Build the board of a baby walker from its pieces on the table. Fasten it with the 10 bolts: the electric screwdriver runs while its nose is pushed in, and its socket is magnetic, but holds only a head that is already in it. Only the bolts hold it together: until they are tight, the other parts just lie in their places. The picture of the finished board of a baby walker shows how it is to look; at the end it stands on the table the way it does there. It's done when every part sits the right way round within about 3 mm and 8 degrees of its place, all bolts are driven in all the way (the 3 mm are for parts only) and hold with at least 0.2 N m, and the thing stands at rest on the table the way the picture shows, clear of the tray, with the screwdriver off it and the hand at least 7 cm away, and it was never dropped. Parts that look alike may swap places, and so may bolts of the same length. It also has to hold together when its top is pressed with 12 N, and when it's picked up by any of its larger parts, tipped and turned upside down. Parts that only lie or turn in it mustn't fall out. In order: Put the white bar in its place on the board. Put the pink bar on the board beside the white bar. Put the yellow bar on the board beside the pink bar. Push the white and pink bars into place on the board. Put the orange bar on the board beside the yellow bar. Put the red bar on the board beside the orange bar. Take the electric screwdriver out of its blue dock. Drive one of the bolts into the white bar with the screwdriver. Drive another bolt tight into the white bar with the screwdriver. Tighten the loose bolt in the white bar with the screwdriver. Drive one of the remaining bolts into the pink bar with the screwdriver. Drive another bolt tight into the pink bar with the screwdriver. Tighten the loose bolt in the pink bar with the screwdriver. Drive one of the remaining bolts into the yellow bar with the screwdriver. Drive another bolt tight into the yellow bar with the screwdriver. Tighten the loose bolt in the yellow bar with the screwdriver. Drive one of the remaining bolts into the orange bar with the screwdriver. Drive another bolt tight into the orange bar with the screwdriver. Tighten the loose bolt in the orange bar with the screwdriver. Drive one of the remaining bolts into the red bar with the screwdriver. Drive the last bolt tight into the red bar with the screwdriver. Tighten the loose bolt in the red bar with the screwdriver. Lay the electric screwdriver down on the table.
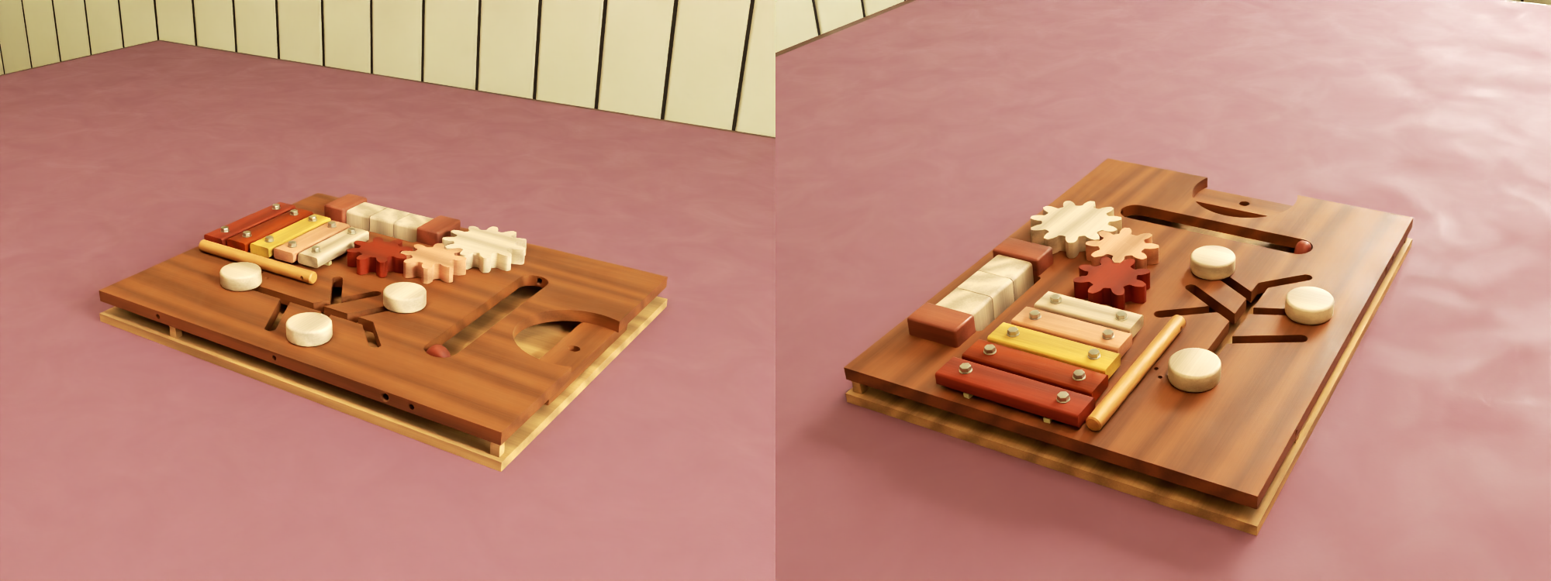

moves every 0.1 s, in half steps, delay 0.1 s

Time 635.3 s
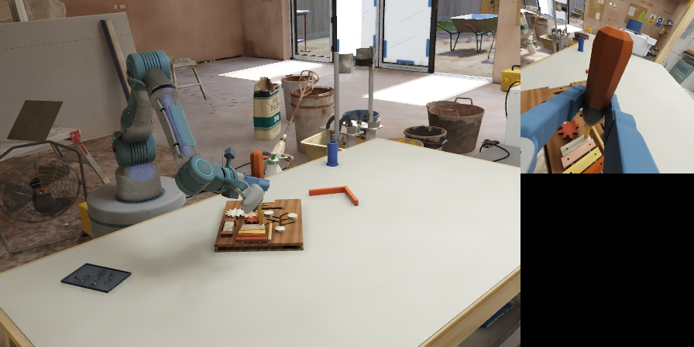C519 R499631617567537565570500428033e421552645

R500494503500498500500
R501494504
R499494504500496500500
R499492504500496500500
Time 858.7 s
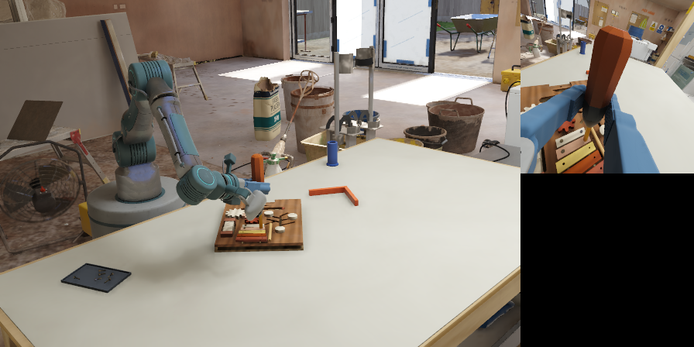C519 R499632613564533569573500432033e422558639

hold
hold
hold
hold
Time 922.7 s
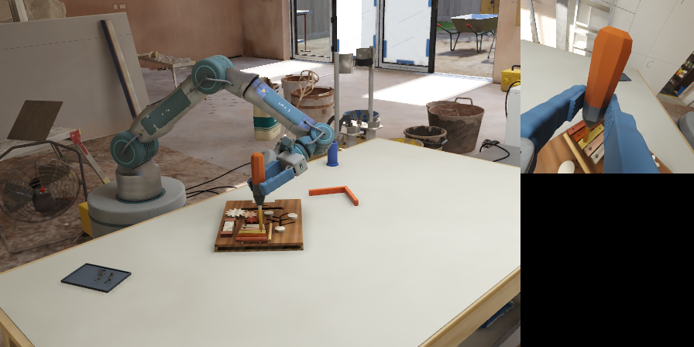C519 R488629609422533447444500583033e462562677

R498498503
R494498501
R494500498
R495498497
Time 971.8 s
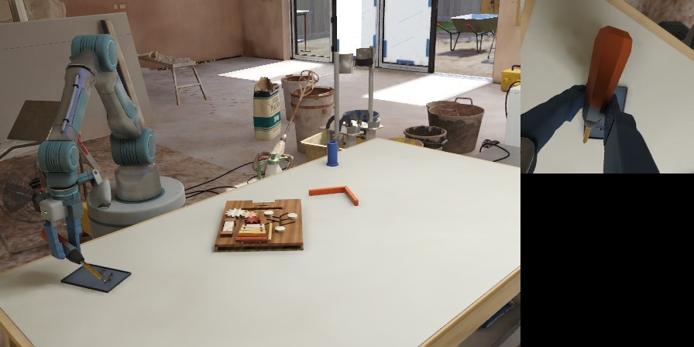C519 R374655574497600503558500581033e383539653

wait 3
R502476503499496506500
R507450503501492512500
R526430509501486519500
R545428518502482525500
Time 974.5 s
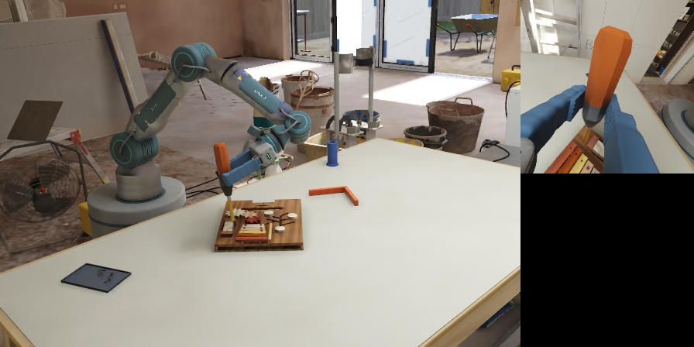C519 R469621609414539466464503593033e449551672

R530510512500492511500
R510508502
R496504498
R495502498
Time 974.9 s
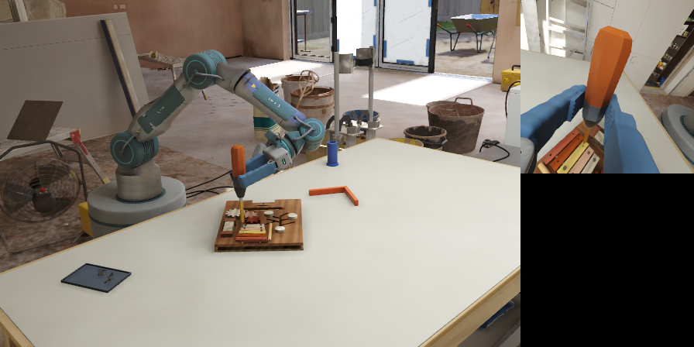C519 R476624611414533462459500591033e457558674

R496502500
R497502501
R497500501
R497500501
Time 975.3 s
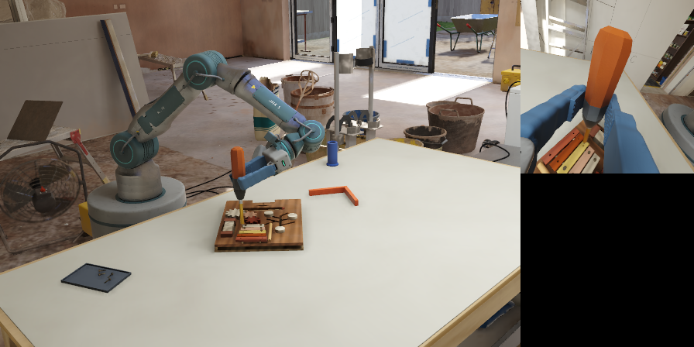C519 R476625611414533462459500591033e457558674

hold
R497498501
hold
hold
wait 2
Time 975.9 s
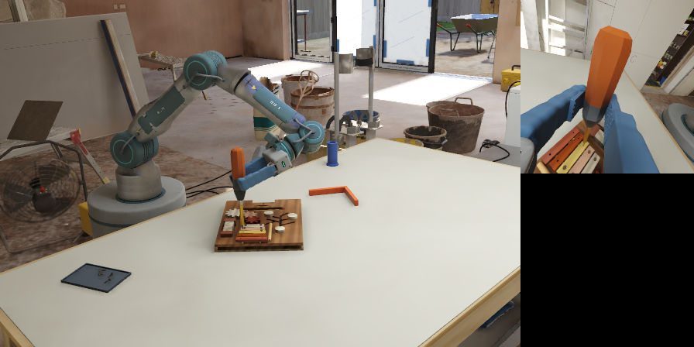C519 R476625611414533462459500591033e457558674

hold
hold
hold
hold
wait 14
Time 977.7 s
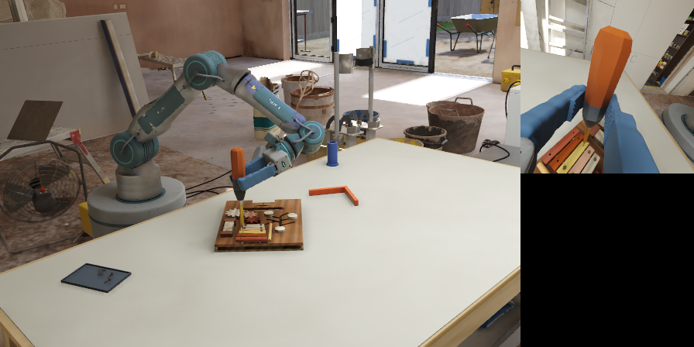C519 R476625611414533462459500591033e457558674

hold
hold
hold
hold
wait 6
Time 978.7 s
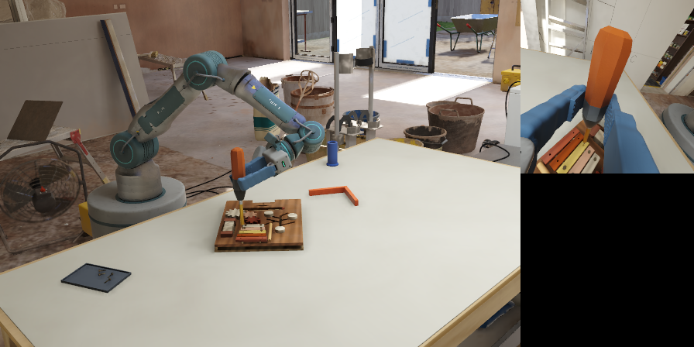C519 R476625611414533462459500591033e457558674

hold
hold
hold
hold
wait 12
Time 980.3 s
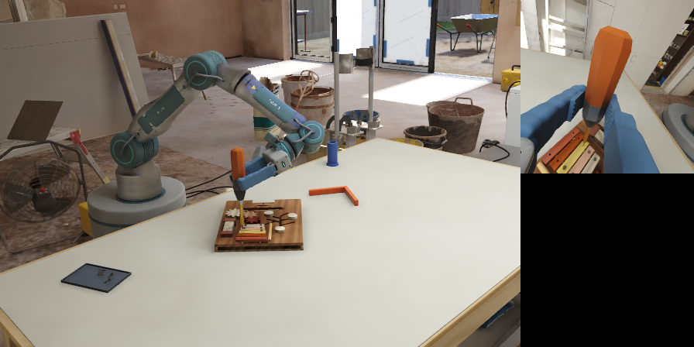C519 R476625611414533462459500591033e457558674

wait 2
R498498499
R498500499
R497502501
R499502502
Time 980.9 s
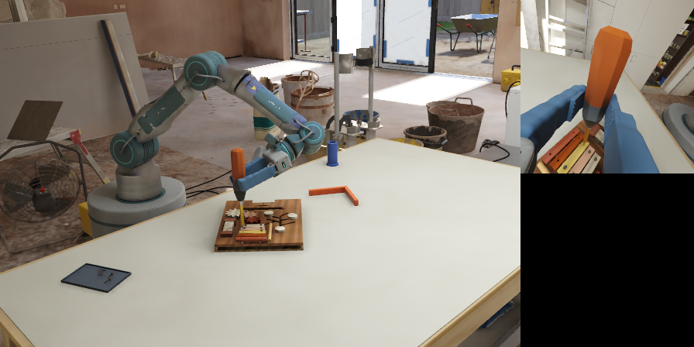C519 R476626611414533462459500591033e457558673

hold
R500500500
R497502501
hold
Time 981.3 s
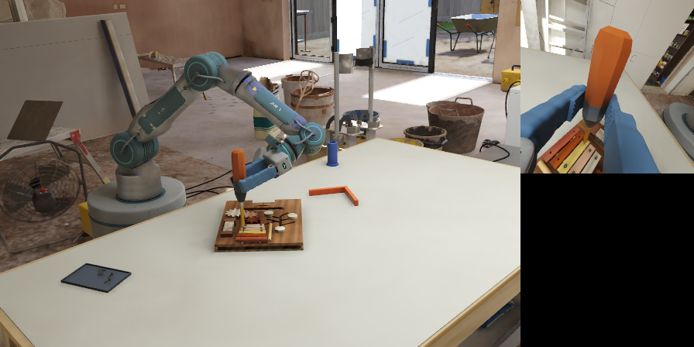C519 R476627611414533462459500591033e458559673

R497498501
R498498499
R498500499
hold
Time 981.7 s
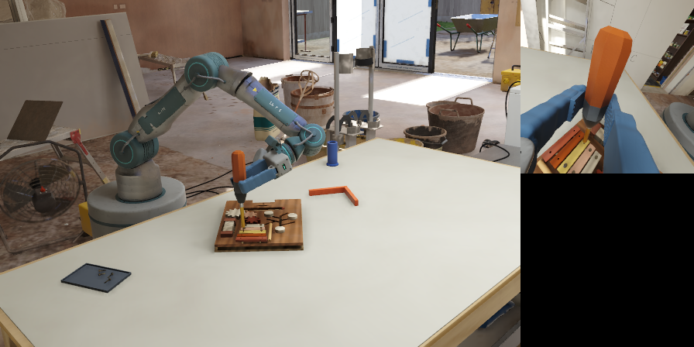C519 R476628611414533462459500591033e458559673

R497498501
R497498501
R497498501
R497500501
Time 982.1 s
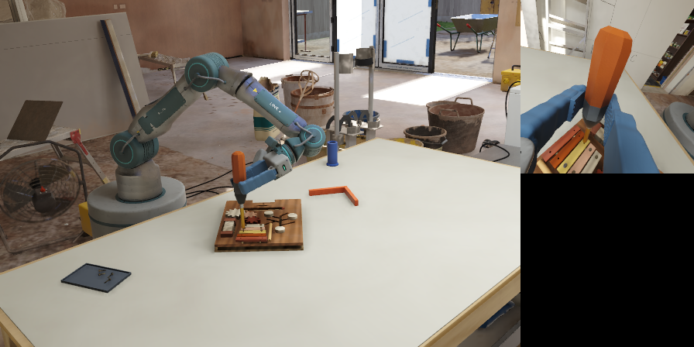C519 R476628611414533462459500591033e458559673

R497500501
R497500501
R497500501
hold
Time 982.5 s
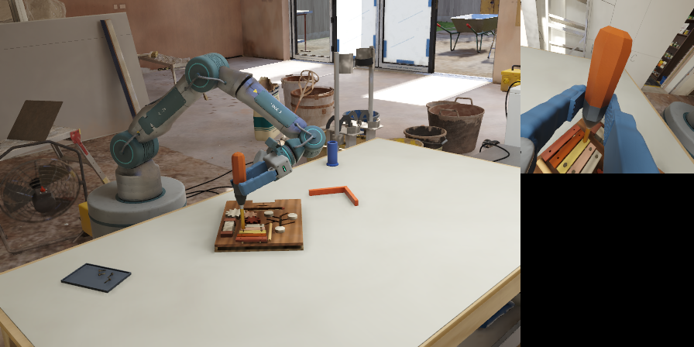C519 R476629611414533462459500591033e459560673

R498498499500500500500
R498498499
hold
R496498500
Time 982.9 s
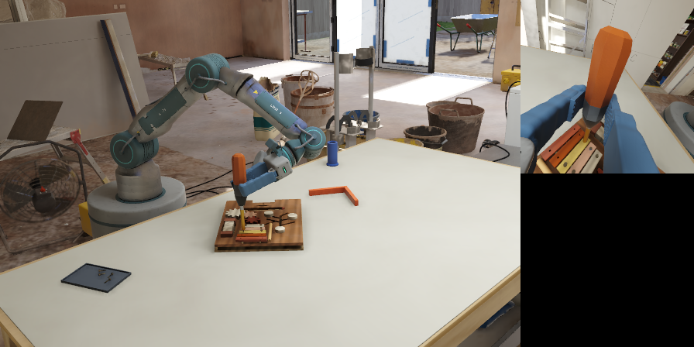C519 R476630611414533462459499591033e459560673

hold
R497498501
R497496501
hold
hold
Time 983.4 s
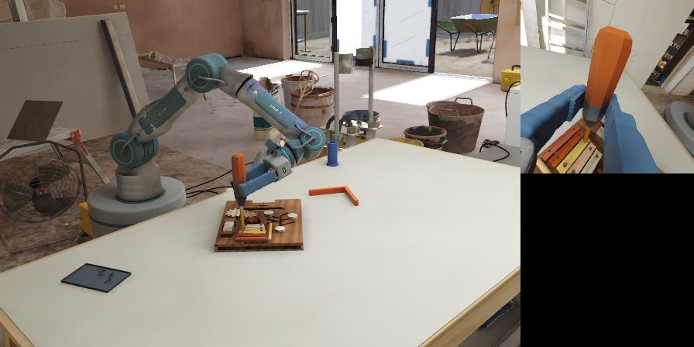C519 R476630611414533462459500591033e459560673

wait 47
R498498499
R498502499
R497504501
R497504501
hold
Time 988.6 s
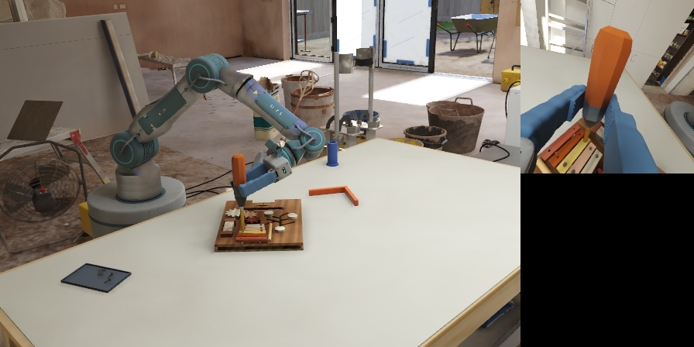C519 R476630611414533462459500591033e459560673

R498502499
R498504499
hold
hold
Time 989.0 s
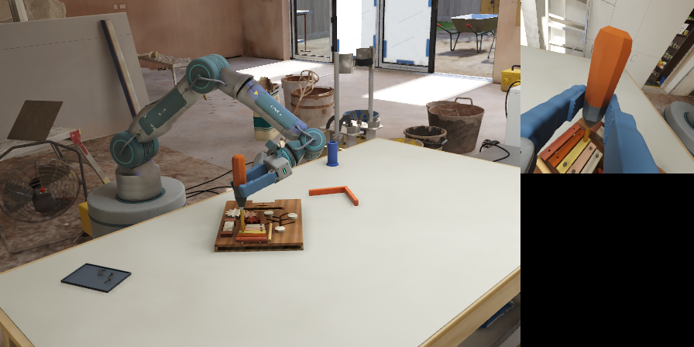C519 R476630611414533462459500591033e459561673

hold
hold
hold
R496504500
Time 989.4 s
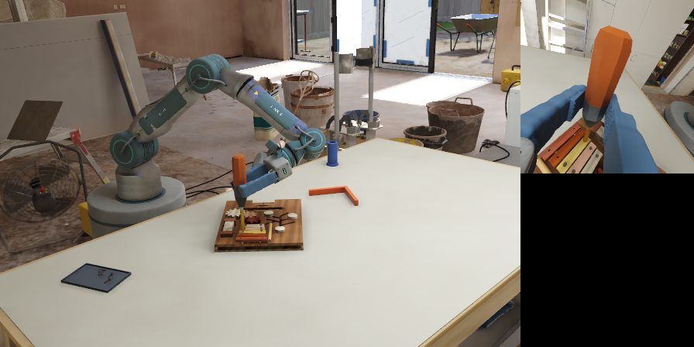C519 R476630611414533462459500591033e459561673

hold
hold
hold
hold
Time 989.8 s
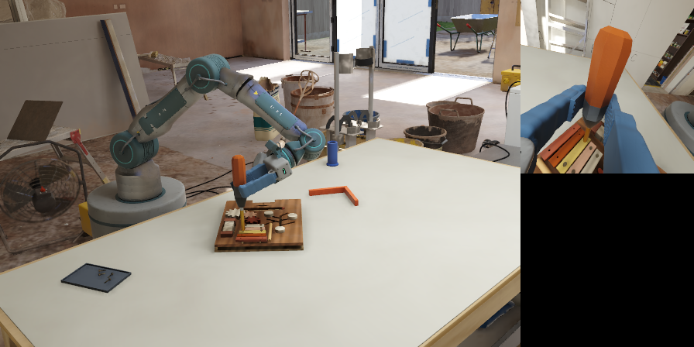C519 R476631611414533462459500591033e459561673

hold
R498504499
hold
hold
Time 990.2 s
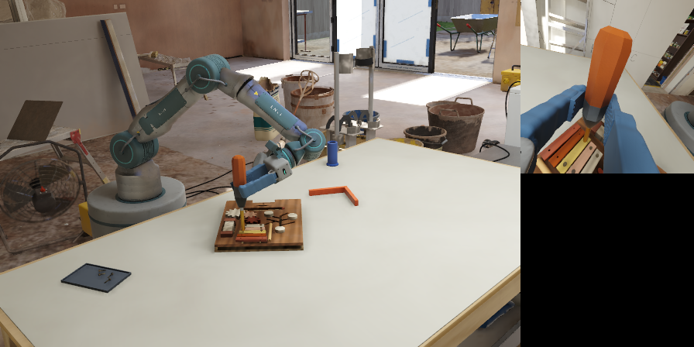C519 R476631611414533462459500591033e459561672

hold
hold
hold
hold
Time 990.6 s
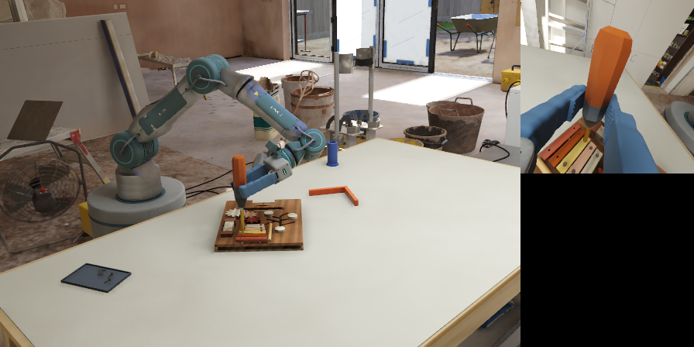C519 R476631611414533462459499591033e459561672

hold
R496504500
hold
hold
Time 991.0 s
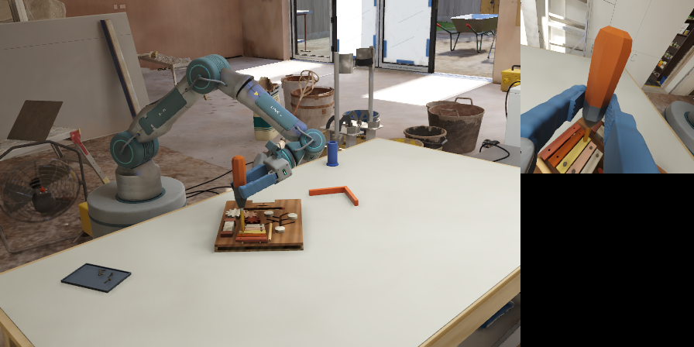C519 R476631611414533462459500591033e459561672

hold
R498502499
hold
hold
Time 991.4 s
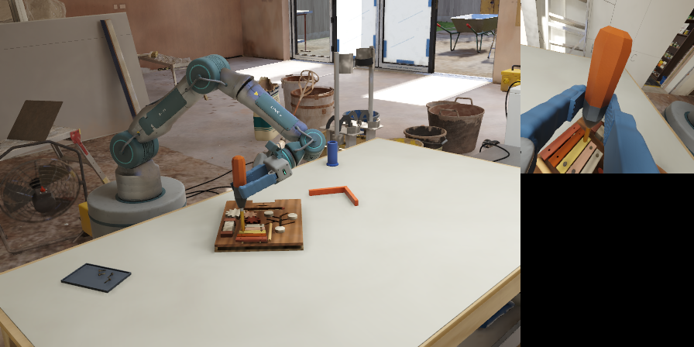C519 R476631611414533462459499591033e459561672

hold
hold
R496504500
hold
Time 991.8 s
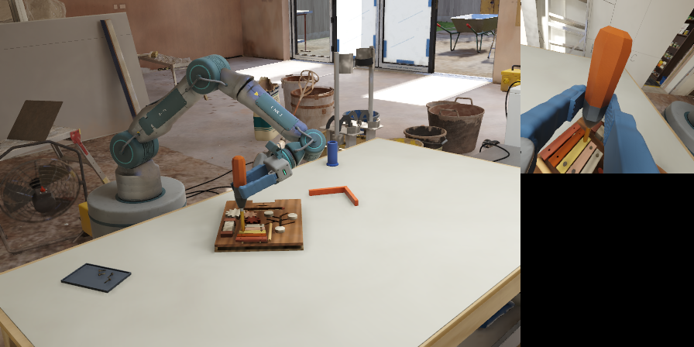C519 R476631611414533462459499591033e459561672

hold
hold
hold
hold
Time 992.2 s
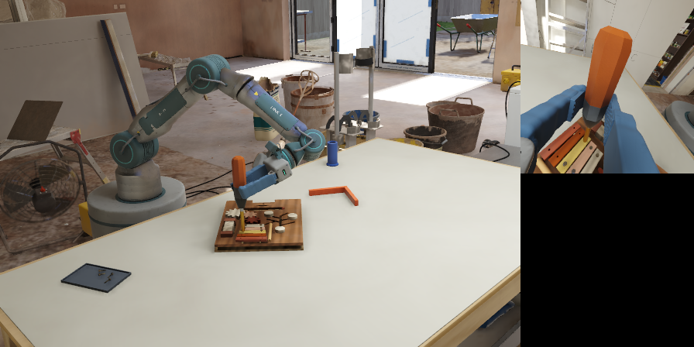C519 R476631611414533462459500591033e459561672

hold
R497504501
hold
hold
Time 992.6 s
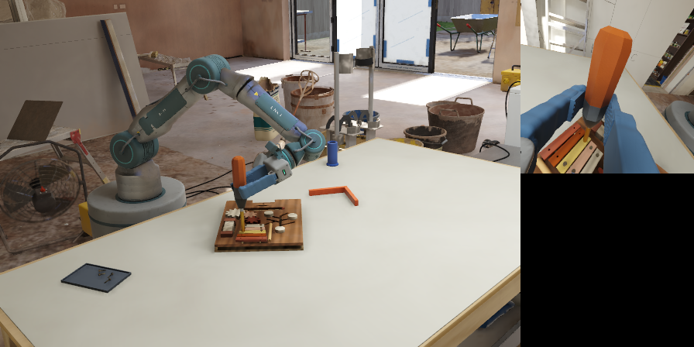C519 R476632611414533462459500591033e459561672

hold
hold
hold
hold
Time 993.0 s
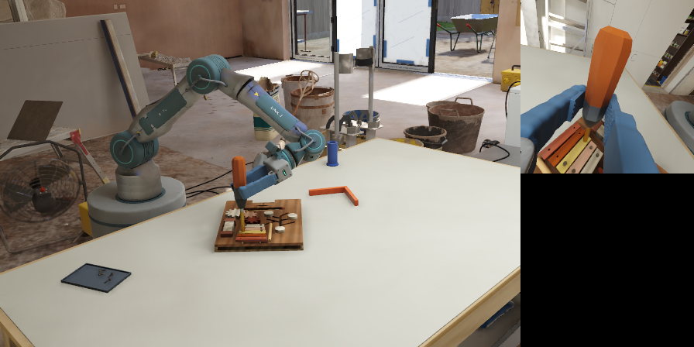C519 R476632611414533462459500591033e459561672

R496504500
hold
hold
hold
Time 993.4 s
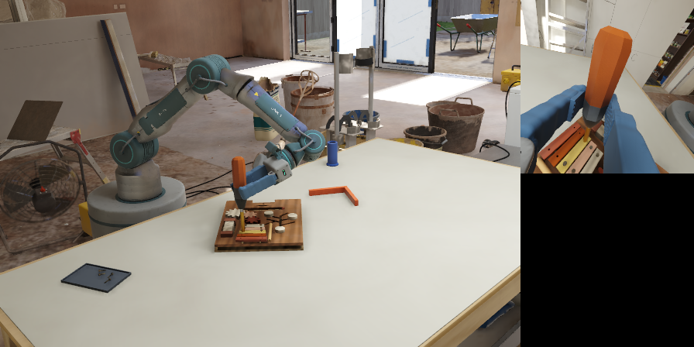C519 R476632611414533461459500591033e459561673

hold
hold
hold
R497504501
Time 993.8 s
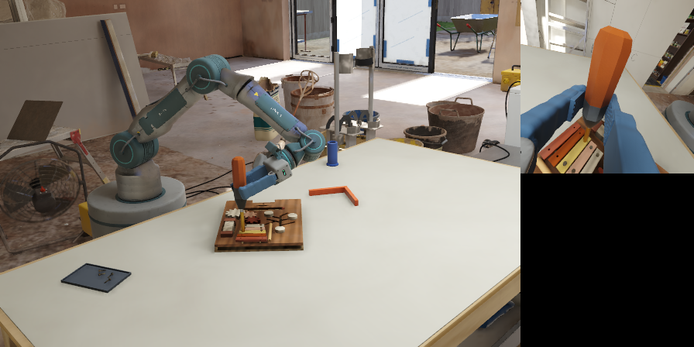C519 R476632611414533462459500591033e459561673

hold
hold
hold
hold
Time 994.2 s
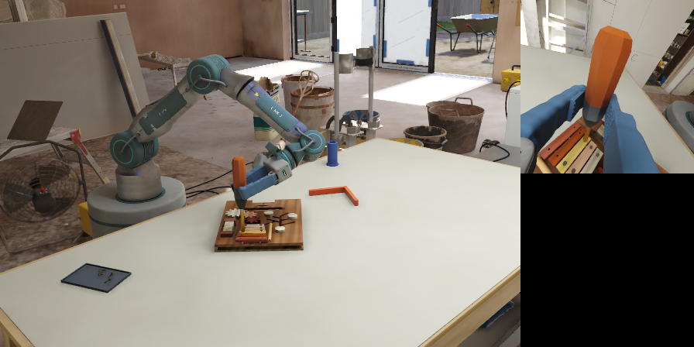C519 R476632611414533461459500591033e460561673

hold
hold
R496500498
R496496498
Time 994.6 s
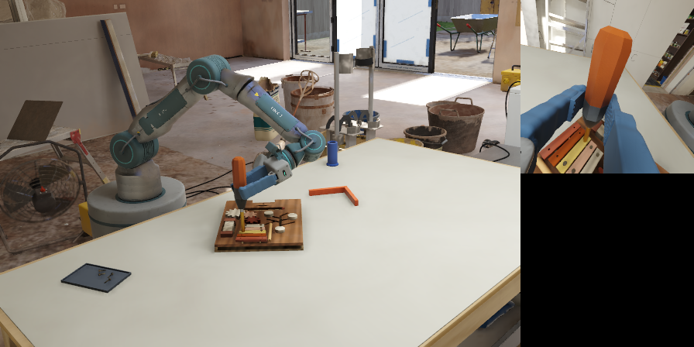C519 R476632611414533461459500591033e460561672

R496494500
R496496500500498500500
R496496500500496500500
R496494500500494500500
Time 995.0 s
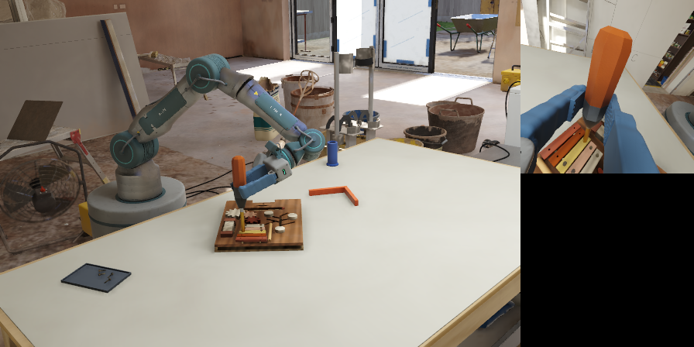C519 R476631611414533460458500591033e459560673

hold
R497494501500498500500
R497492501
R497490501
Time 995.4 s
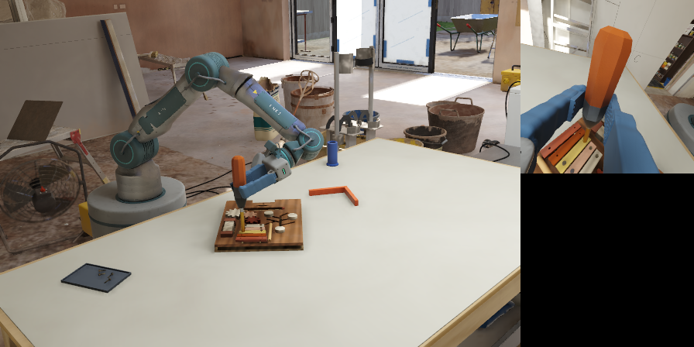C519 R476631611415533458456500590033e458559674

R497488501
R498490499
R498492499
hold
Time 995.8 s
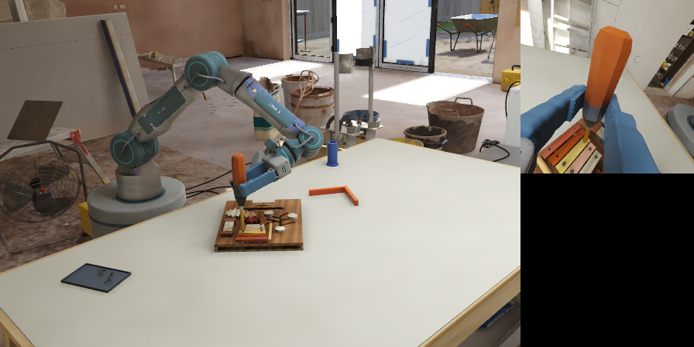C519 R476630610415533458456500590033e458559674

hold
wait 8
R497494501
R497490501
R497486501
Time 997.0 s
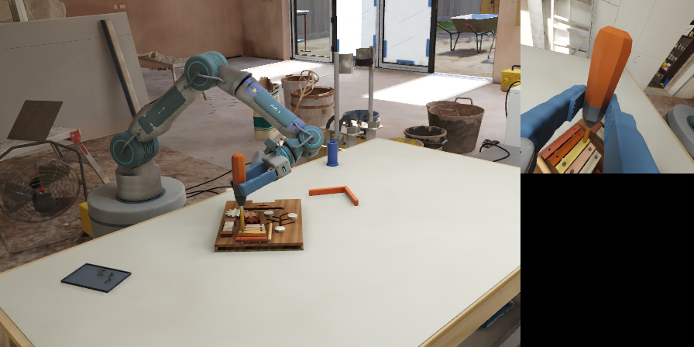C519 R476629611415533458456500590033e458558674

R500482500500498500500
R507476499500496500500
R517472497498490499500
R536480496498484499500
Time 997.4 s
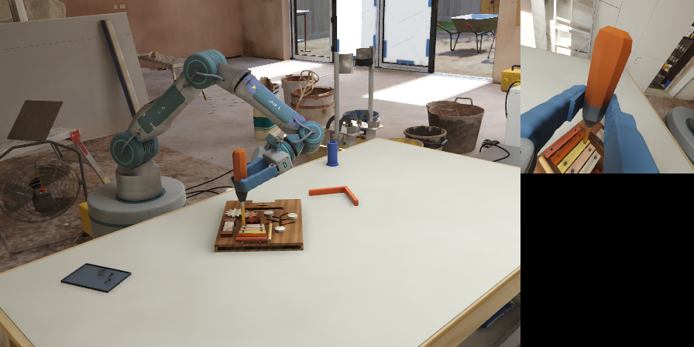C519 R478625610417533455453500588033e457557675

R550490495500480500500
R549500496500482500500
R534504496498486499500
R514504497
